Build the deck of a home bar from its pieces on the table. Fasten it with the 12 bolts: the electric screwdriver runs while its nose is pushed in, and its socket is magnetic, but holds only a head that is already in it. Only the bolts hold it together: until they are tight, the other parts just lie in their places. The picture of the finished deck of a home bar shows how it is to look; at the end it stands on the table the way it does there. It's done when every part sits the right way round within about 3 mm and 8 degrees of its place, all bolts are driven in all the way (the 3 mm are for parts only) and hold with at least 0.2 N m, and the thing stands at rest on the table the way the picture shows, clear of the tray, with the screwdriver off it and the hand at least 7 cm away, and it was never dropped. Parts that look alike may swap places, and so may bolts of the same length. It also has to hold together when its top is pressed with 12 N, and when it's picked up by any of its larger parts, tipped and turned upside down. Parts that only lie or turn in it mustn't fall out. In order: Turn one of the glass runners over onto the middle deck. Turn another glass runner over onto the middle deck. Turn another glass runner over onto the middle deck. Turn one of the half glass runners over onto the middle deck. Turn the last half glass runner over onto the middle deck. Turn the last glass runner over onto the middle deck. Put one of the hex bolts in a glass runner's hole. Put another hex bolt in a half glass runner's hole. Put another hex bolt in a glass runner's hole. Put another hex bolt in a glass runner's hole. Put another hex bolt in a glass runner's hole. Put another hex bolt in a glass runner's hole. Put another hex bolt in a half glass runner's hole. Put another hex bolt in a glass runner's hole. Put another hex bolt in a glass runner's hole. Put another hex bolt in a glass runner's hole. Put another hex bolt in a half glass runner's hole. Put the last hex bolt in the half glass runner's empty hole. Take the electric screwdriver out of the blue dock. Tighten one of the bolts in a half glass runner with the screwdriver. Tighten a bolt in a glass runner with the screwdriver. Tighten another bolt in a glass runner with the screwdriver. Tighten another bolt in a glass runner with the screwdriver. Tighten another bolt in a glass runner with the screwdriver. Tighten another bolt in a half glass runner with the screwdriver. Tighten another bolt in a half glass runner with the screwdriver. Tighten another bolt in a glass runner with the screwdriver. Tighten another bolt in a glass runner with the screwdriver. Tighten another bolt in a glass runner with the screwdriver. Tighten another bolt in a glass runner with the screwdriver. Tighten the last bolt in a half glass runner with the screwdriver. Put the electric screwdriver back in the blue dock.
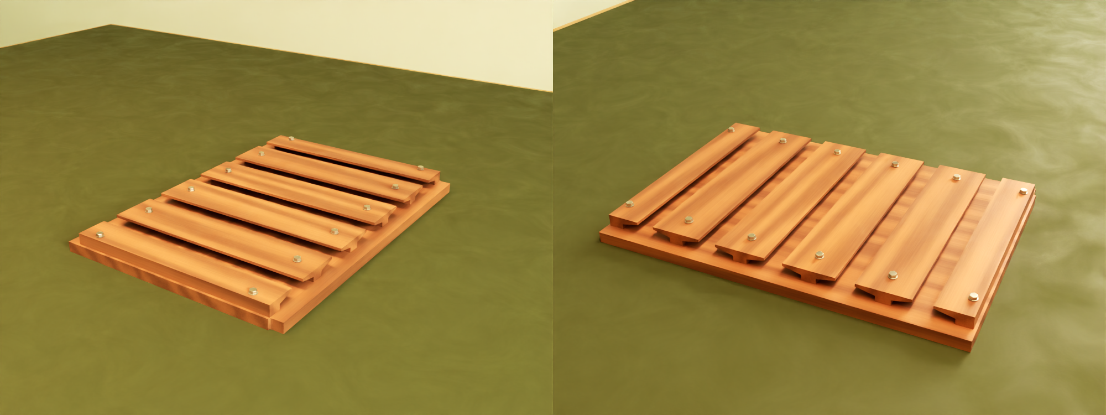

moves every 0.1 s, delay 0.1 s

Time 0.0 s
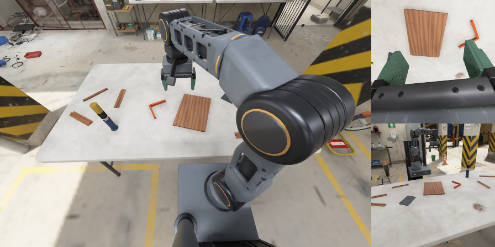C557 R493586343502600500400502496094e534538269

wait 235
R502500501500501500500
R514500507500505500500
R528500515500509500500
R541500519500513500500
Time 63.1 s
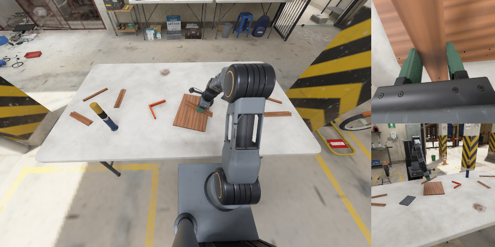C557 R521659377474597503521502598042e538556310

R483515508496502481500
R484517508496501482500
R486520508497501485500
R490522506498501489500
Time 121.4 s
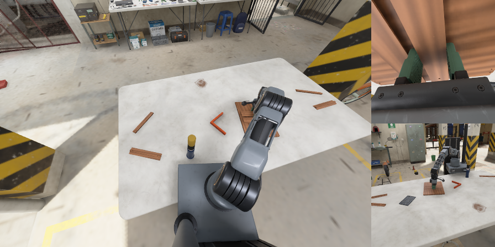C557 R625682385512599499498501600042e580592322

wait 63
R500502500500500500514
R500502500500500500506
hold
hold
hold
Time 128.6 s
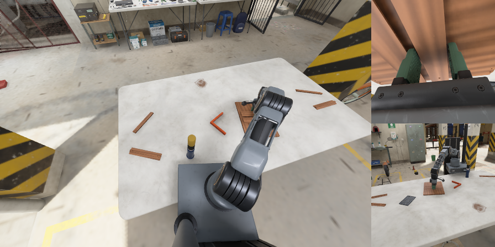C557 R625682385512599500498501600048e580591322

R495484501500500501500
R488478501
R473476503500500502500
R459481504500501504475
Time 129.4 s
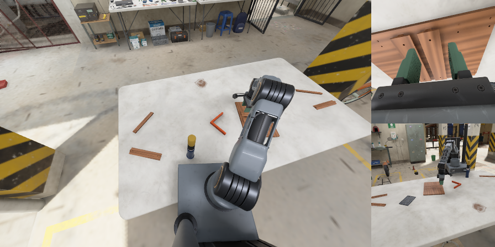C557 R604669386506600500500500600048e570576320

R446494497501502506500
R445495497500502506500
R444495496500502506500
R444496494500501505500
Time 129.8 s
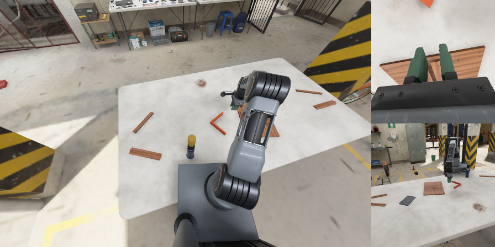C557 R578666385497600501503499600023e560568318

R445496492500501505500
R447496492500501506500
R448496491501502506500
R449498490501502506500
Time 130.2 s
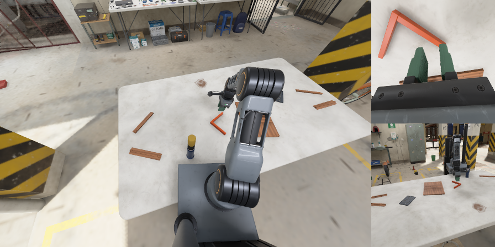C557 R555664381490599501504499600023e551562315

R449498487500502506500
R448498485500501505500
R448497484501501505500
R448499482501502506500
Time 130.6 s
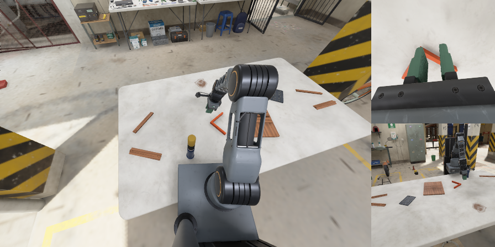C557 R534663376483599503507499600023e543558312

R449500481500502506500
R449500479500501506500
R449501477500501506500
R451501476501502506500
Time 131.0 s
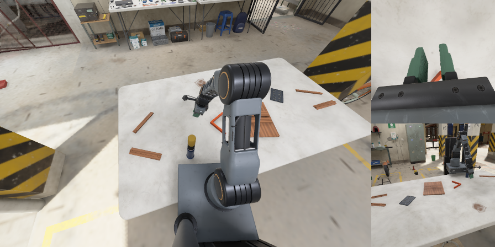C557 R513663367476597504509498600023e534554307

R451502475501502505500
R452501474500501505500
R452501472500501506500
R454502472500501506500
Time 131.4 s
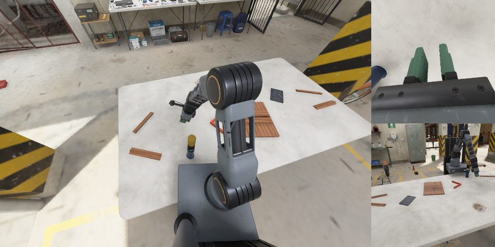C557 R492664356469595505512499599023e527552302

R455503470501501506500
R454503469501502506500
R455504468500502506500
R455505468500501506500
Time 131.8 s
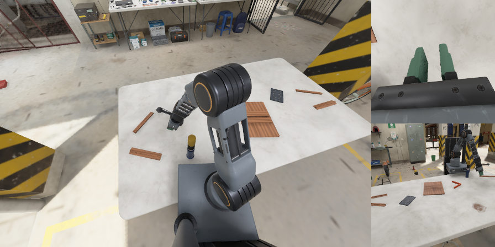C557 R473665344461592507515499599023e519550297

R456505467500501506500
R457504466501502507500
R458506465501502507500
R461508466501501506500
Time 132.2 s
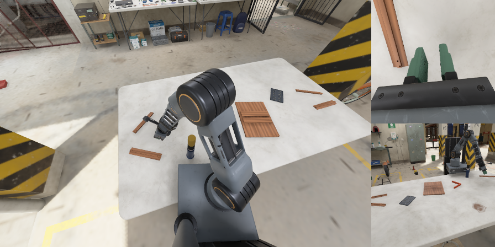C557 R455667329454588509517499599023e510551292

R464510468500501506500
R466511470500501506500
R469513473501501505500
R475515477501501504500
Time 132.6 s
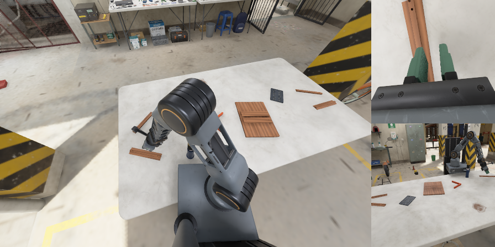C557 R440671316447584510519500598023e501554288

R484517484500501503500
R492516492
R497511497
R499505499500500501500
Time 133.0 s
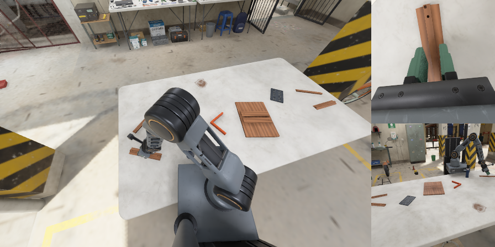C557 R434678310445583511520500598023e493559286

hold
hold
hold
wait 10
R500502500
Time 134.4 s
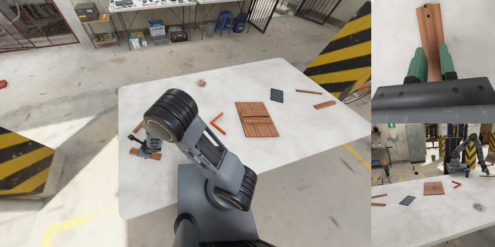C557 R434679310444582511520500598023e492560287

R500505499
R500507499
R501507500
R501505501
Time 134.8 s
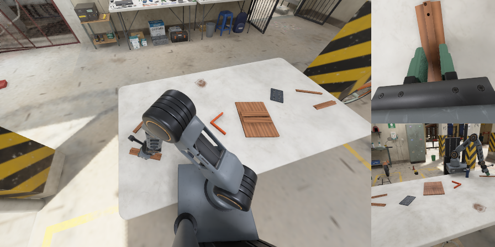C557 R434681310444582511520500598023e491561287

R500503500
R500502500
hold
hold
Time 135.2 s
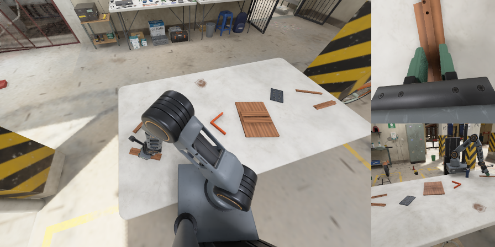C557 R434682310444582511520500598023e490563288

R500500500500500500485
hold
hold
hold
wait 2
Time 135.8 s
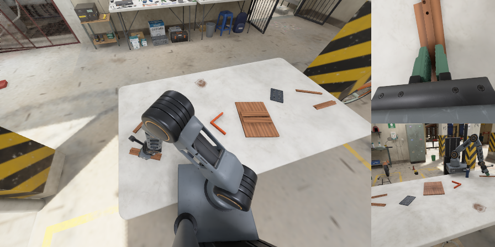C557 R434682310444582511520500598011e490563288

R500501500
R500501500500500500496
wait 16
R502494502500500499500
R506482504500500497500
R510476507499500495500
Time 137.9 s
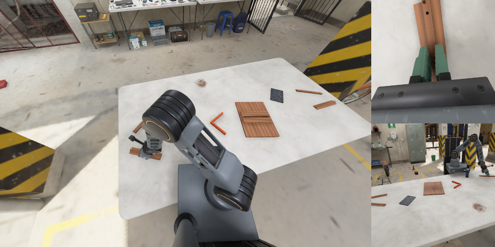C557 R435680311445583511520500598011e491562288

R513478509499499493500
R513485511499499493500
R511490510499500494500
R510492509499500494500
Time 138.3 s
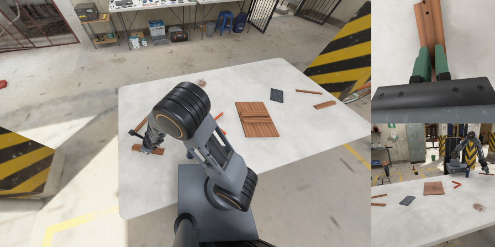C557 R440672314452587509519500598011e498555286

R510493509499500494500
R510493509499500495500
R511494509499500494500
R513493509499499493500
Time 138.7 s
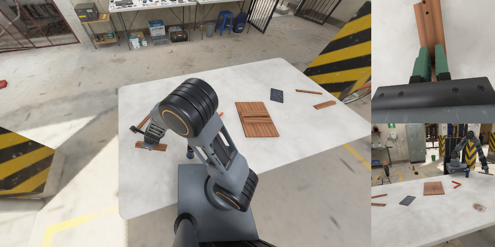C557 R444669318460591508519500598011e501553286

R516492511499499492500
R523490516498499489500
R530489520498499485500
R537488523498499482500
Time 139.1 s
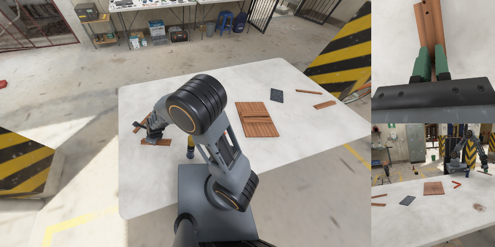C557 R450666322470595506517499598011e505551287

R542488523498499480500
R544489524497499479500
R544490523497499480500
R544492522497498480500
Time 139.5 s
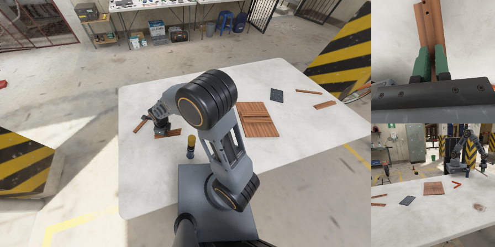C557 R469661334500600502515498599011e510550289

R543493520497498480500
R544494519497498480500
R545495518497499480500
R545496516497498480500
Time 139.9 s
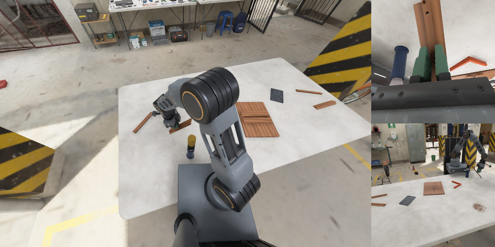C557 R488657342527596499513498599011e512551293

R545496514497498480500
R546498512497498480500
R548499511497498480500
R548500510497498480500
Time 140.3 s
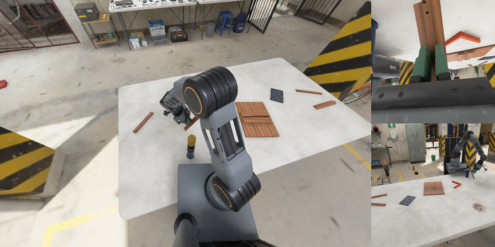C557 R507656349553585496510498599011e513553299

R547501509497499480500
R545506508496499480500
R542510507496498482500
R532513504497498486500
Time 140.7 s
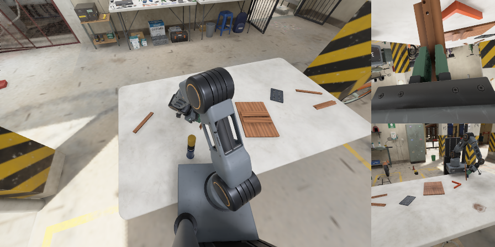C557 R526657353574567494508499600011e514558306

R521515501499499491500
R511515500499500495500
R505512500499500498500
R501508500
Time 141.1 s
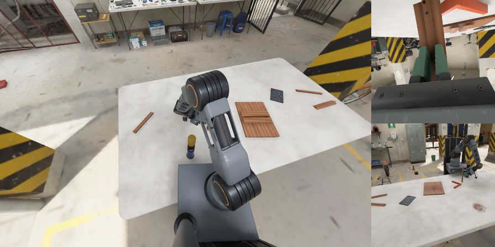C557 R534663354582557494507500600011e514564312

hold
hold
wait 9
R500501500
R500502500
